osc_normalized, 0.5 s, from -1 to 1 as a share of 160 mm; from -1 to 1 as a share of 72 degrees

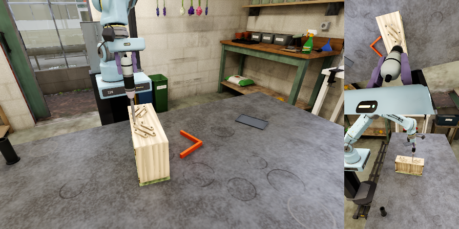R 705 -33 377, 26 -3 -97, -12 -99 0, 33. Base. Camera 1273 -111 521, -81 34 -48, 40 92 -2

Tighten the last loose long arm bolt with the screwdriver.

[0.005, -0.002, -0.053, 0.000, 0.000, 0.000, 0.43, 0.000, 0.000, 0.000]
